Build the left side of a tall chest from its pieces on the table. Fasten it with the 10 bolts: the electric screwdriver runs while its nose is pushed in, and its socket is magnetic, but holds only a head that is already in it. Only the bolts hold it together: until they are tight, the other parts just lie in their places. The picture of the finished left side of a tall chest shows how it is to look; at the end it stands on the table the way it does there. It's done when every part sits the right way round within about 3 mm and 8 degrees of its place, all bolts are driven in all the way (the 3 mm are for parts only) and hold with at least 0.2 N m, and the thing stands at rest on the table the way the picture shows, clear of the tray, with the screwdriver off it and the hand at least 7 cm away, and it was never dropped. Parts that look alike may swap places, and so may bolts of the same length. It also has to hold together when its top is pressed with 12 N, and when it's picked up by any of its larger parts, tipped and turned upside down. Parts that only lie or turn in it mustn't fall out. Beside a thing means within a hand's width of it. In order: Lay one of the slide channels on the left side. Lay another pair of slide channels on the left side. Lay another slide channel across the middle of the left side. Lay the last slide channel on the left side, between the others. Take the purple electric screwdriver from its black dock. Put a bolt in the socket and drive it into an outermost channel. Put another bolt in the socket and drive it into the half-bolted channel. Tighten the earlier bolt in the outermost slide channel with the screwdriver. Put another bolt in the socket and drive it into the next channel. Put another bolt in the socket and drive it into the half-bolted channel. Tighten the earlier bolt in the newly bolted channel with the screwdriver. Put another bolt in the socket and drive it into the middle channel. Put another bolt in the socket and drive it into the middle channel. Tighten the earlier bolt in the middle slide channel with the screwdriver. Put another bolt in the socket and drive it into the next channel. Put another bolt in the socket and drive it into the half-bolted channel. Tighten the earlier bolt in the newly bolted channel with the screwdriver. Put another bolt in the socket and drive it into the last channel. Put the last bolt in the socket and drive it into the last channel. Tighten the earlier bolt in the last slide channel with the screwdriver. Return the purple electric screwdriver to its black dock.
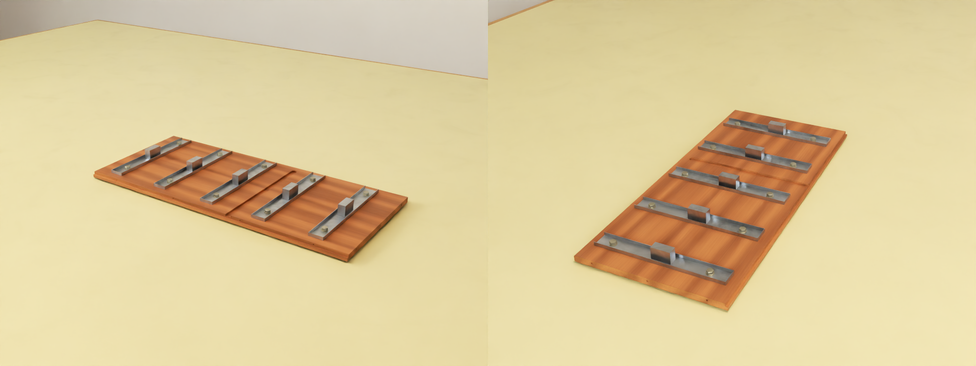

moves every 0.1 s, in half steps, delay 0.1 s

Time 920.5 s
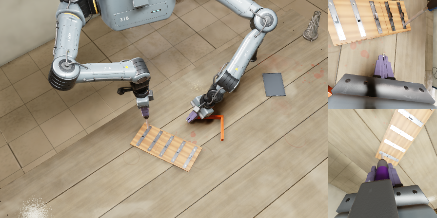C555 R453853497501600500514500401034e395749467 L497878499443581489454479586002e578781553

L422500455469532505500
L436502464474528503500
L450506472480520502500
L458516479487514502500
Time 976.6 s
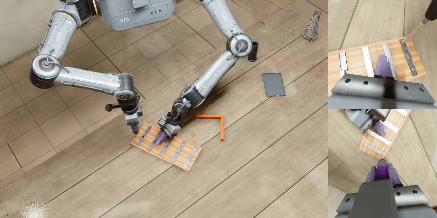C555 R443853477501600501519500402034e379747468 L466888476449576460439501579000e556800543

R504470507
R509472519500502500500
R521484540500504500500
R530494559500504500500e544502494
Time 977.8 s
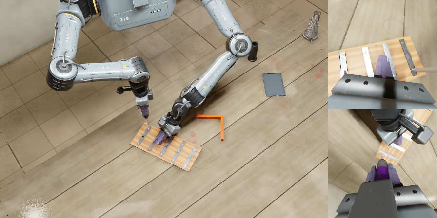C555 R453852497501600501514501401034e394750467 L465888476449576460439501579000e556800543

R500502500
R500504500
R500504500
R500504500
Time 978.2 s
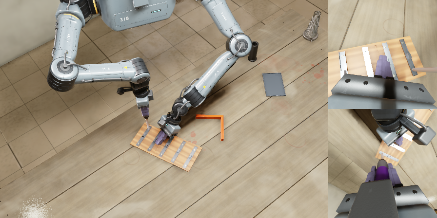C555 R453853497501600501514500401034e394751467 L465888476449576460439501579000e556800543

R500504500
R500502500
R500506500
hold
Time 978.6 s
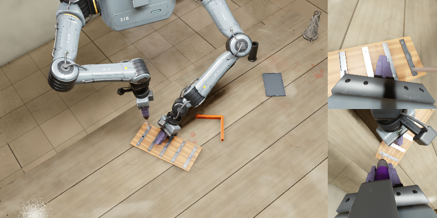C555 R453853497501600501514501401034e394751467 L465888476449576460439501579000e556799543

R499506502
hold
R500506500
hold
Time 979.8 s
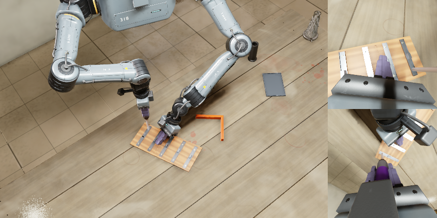C555 R453854497501600501514501401034e394751467 L465888476449576460439501579000e556799543

R500506500
R499506502
hold
hold
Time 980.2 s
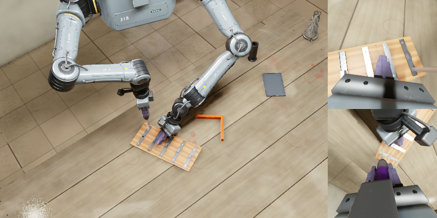C555 R453854497501600501515500401034e395751467 L465888476449576460439501579000e556799543

hold
hold
hold
hold
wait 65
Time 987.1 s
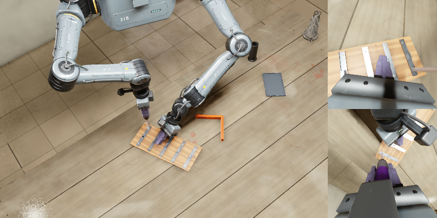C555 R453854497501600501514500401034e395751467 L465888476449576460439501579000e556799543

hold
hold
hold
hold
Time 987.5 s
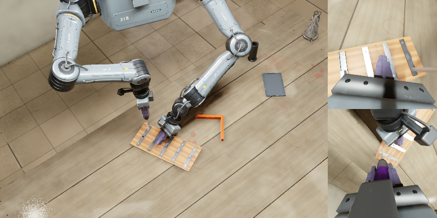C555 R453854497501600501514501401034e395751467 L465888476449576460439501579000e556799543

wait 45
R500502500500494500500
R500496500500492500500
R500488500
R500476500498498499500
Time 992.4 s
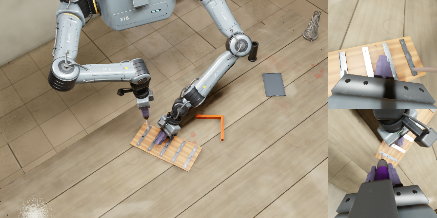C555 R453852497501600500518500402034e394750467 L465888476449576460439501579000e556799543

R500454500
R499438502 L501502502
R502422501e492444500 L503494505
R500416500e496418505 L510478507
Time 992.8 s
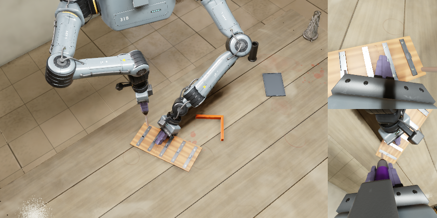C555 R453840497501600500518500402034e393741467 L466888477449576460439501579000e556799543

R500422500e496416507 L524458511503500497500
R500434500 L544454520507500492540
R501454498 L563460527510500488500
R500476500 L579470536513500483500
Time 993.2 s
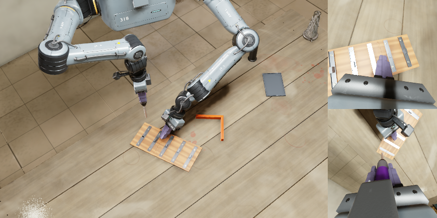C555 R453825497501600500518500402034e392728468 L475878481454581463439501579000e566792546

R500490500 L586474539514500481500
R501496498 L589476537517500480500
L590478540517500480500
L588478539517500480500
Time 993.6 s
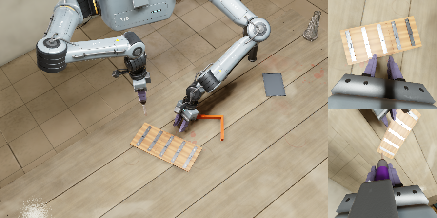C555 R453824497501600500518500402034e391727469 L495873490466590472439502579040e575783549

L590480540517500480500
L589478537517500480500
L590478540517500480500
L593478539517500480500
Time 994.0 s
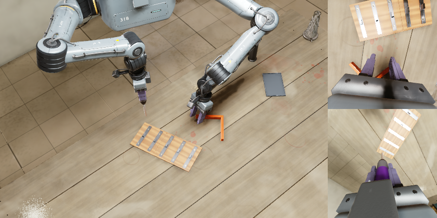C555 R453824497501600500518500402034e391727469 L515868498481597483439502579040e582774553

L591478538517502480500
L586478534517502480500e516462509
L576480533515500484500
L562484529512498487500
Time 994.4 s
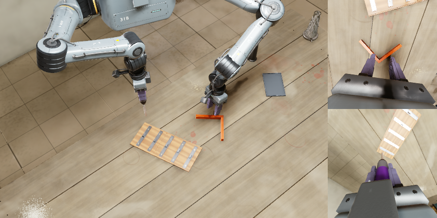C555 R453824497501600500518500402034e391727468 L534863506494600494440501580040e586766557

L542490521509500490500
L522494511504500493500
L510498503
hold
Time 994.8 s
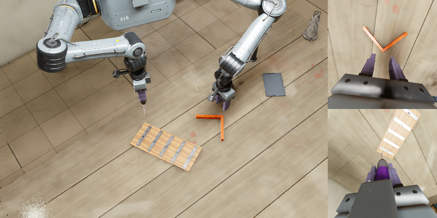C555 R453824497501600500518500402034e392727468 L540861509500600498439501580040e587764558

hold
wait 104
B500501501
B498507503
L502500501 B495515507
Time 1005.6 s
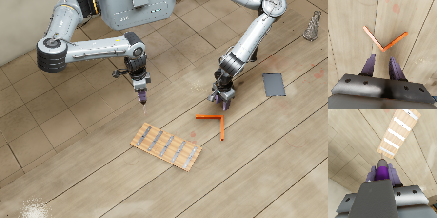C555 R454824497501600500519500402034e393727469 L540861509500600498439501579040e588765559

B492524511
L503500503 B489532515
B487539519
B485546523
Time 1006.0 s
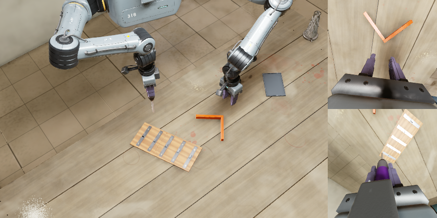C555 R467824505501600500522500403034e409727475 L553861520500600498436501577040e600765574

B483552525
B481556527
B480559529
B479562530
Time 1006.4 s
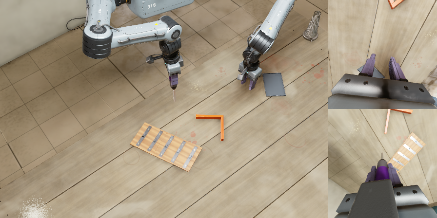C555 R493824522501600500530500405034e439727488 L578861544500600498430501572040e621765603

B478563531
B478563531
B479562530
B480559529
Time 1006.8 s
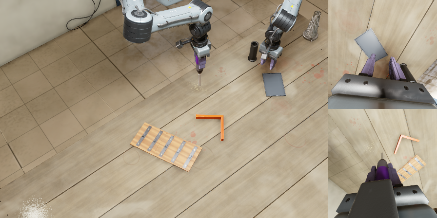C555 R526824548501600500540500408034e472727506 L608861579500600498423501564040e642765638

B481556528
B482552525
B485546522
B487539519
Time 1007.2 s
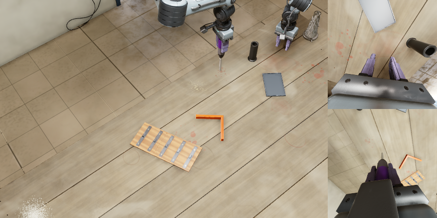C555 R546824567501600500547500412034e498727523 L625861604500600498418501558040e657764668

B489532516
B492525512
B495516508
B498507504
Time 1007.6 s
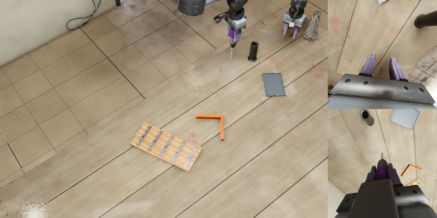C555 R558824580501600500551500414034e510727532 L636861621501600498416501554040e663764683

hold
hold
hold
hold
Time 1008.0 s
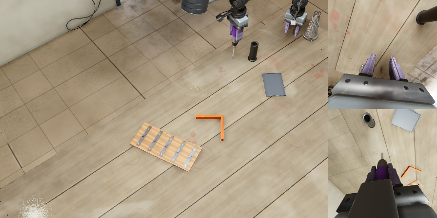C555 R558824580501600500551500414034e510727532 L636861621500600498416501554040e663765684

hold
hold
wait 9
R502494501
R505484506e505480506
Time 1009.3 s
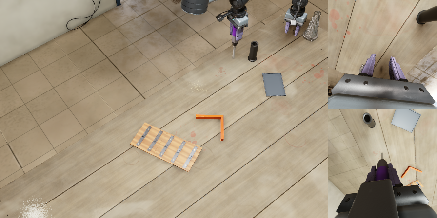C555 R559824580501600500551500414034e510727532 L636861621501600498416501554040e663765684

R516476517e522462517
R538478534500502500500e550464530
R558482551
R571486563500502500500
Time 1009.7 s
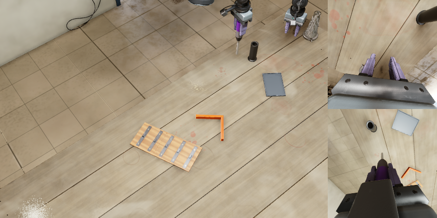C555 R567820588501600500550500414034e521721538 L636861621501600498416501554040e663764684

R573490568500504500500e584496555
R571492568
R563494561501502498500
R552498549
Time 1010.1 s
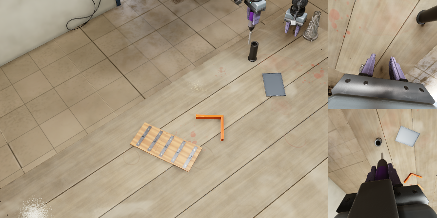C555 R582818602501600500548500412034e538721550 L636861622501600498416501554040e663765684

R538502534500502500500
R523508522
R511512512
R505506504
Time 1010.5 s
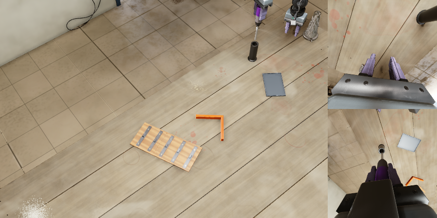C555 R588820608501600500547500412034e544723555 L636861621501600498416501554040e663764684

hold
hold
R500498500
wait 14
R500504500
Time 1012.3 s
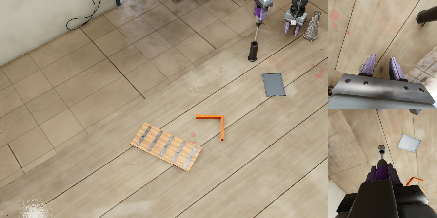C555 R588820608501600500547500412034e544723555 L636861621501600498416501554040e663764684

R499514502
R499534502e506516502
R502552501
R502564501502500501500
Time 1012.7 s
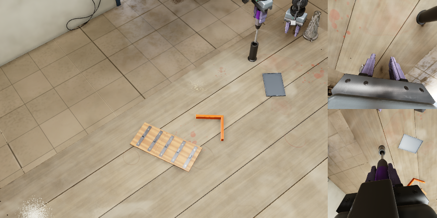C555 R588828608501600500547500412034e546728556 L636861621500600498416501554040e663765684

R500570500
R499568498e513540506
R500558500
R500548500
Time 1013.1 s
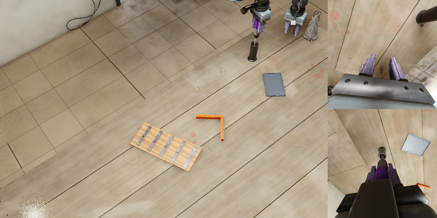C555 R589843608501600501547501412034e549737557 L636861621501600498416501554040e663764684

R498542499
R500530500
R500524500
R500520500
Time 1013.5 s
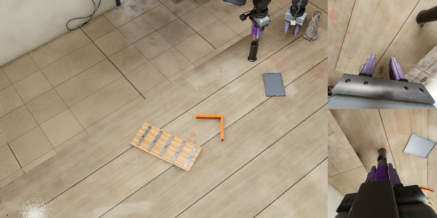C555 R588852608501600501547501412034e550743558 L636861621501600498416501554040e663764684

R500516500
R500510500
R500506500
R500504500
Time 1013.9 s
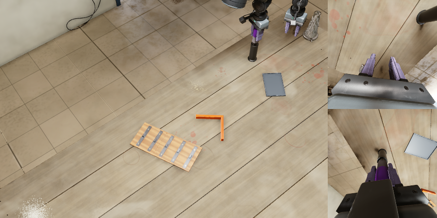C555 R588854608501600501547501412034e550745558 L636861621501600498416501554040e663764684

hold
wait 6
R500502500498500499521
hold
hold
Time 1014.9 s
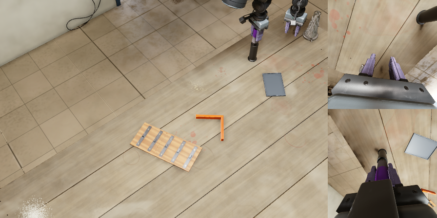C555 R588854608501600500547500412034e550745558 L636861621501600498416501554040e663764684

hold
hold
hold
hold
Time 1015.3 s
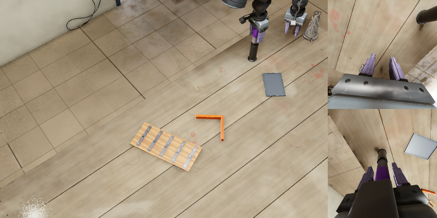C555 R588855608501600500547500412055e550745558 L636861621501600498416501554040e663764684

hold
R500494500
R500486500
R500472500e497476495
R500456500
R500438500
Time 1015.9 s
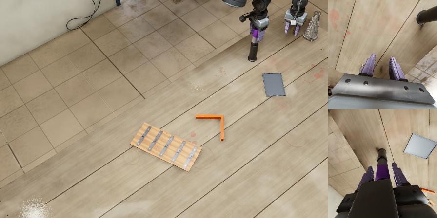C555 R588850608501600500547500412055e549741558 L636861621501600498416501554040e663765684

R502422499
R502422499e488446492
R500432500
R500450500
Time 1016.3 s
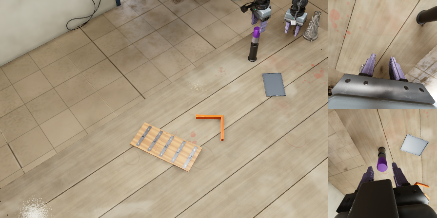C555 R589832608501600500547499412055e547730556 L636861621501600498416501554040e663764684

R499468502
R500484500
R500494500
hold
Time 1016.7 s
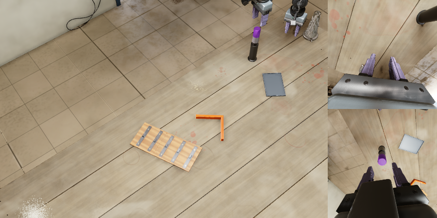C555 R589827608501600500547500412055e546727556 L636861621501600498416501554040e663764684

hold
hold
hold
hold
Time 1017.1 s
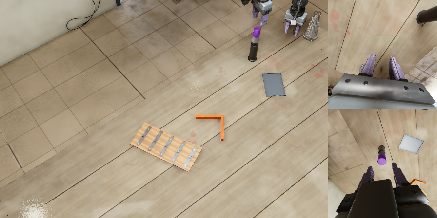C555 R589827608501600500547500412055e546727556 L636861621501600498416501554040e663764684

hold
hold
hold
hold
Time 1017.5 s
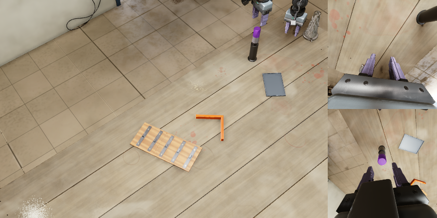C555 R589827608501600500547500412055e546727556 L636861621501600498416501554040e663764684

done
